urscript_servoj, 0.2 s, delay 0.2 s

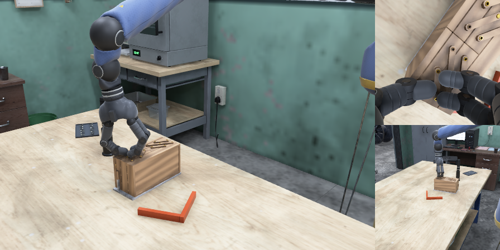R joints 96 44 -119 72 -71 21 -20, 841 -463 119, -14 13 -98, -74 65 19, 1, tips 0 -13 158, 15 11 160, -15 10 161. Torso joints 760. Base. Camera 1244 434 593, -53 -77 -37, -83 56 0
servoj([1.6719, 0.7741, -2.0752, 1.2650, -1.2414, 0.3703, -0.3539])
rq_move(253)
set_thumb([0.000, -0.013, 0.158])
set_index([0.015, 0.011, 0.160])
set_middle([-0.015, 0.010, 0.161])
set_torso([0.760])
set_base([0.000, 0.000, 0.0000])

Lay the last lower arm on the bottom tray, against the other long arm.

servoj([1.6673, 0.7740, -2.0752, 1.2624, -1.2380, 0.3690, -0.3554])
rq_move(255)
set_thumb([0.000, -0.009, 0.156])
set_index([0.015, 0.008, 0.159])
set_middle([-0.015, 0.007, 0.159])
set_base([0.000, 0.000, 0.0002])
